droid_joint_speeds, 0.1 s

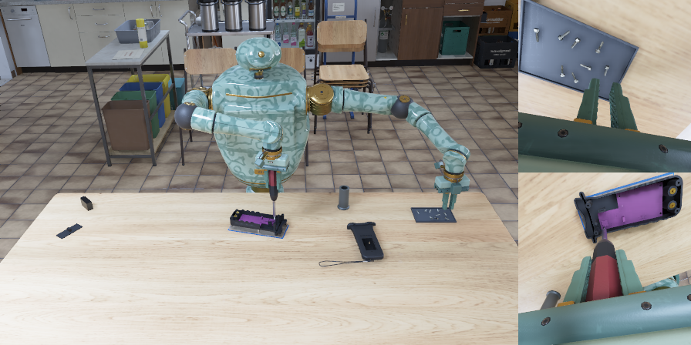R joints 114 2 -102 97 -104 92 -101, 410 59 181, -3 1 -100, -26 -96 0, 30. L joints 63 87 -77 61 -103 81 137, 351 707 50, 0 0 -100, -15 99 0, 15. Torso joints 263. Base. Camera 1936 128 1078, -87 -7 -48, -6 100 -4

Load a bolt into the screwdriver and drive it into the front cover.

[0.00, 0.01, -0.01, -0.03, 0.01, 0.00, -0.04, 1.00, 0.00, 0.00, 0.00, 0.00, 0.00, 0.00, 0.00, 0.86, 0.000, 0.000, 0.000, 0.00]
